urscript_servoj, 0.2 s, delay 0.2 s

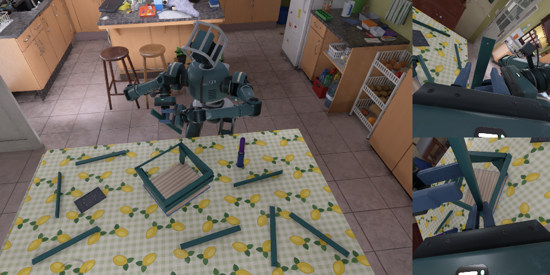R joints 89 34 -56 116 -109 100 78, 475 -91 345, 58 22 -78, 0 -97 -26, 10. L joints 105 26 -93 79 -18 42 -32, 518 -81 404, 0 -97 -26, -87 -13 48, 44. Torso joints 330. Base. Camera 1456 482 1283, -68 -24 -70, -31 95 -2
servoj([1.5533, 0.5955, -0.9690, 2.0257, -1.9089, 1.7519, 1.3591]) # right
rq_move(232) # right
servoj([1.8382, 0.4576, -1.6175, 1.3864, -0.3197, 0.7373, -0.5527]) # left
rq_move(152) # left
set_torso([0.330])
set_base([0.000, 0.000, 0.0000])

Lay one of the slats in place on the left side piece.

rq_move(254) # right
servoj([1.8301, 0.4190, -1.6185, 1.3698, -0.3273, 0.7131, -0.5491]) # left
